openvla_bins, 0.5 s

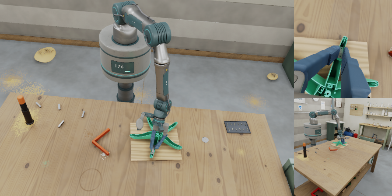R 32 272 1481, -21 96 20, -97 -22 4, 10. Base. Camera 1283, 6 -71 -70

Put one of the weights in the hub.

128 124 125 128 129 127 75 128 128 128
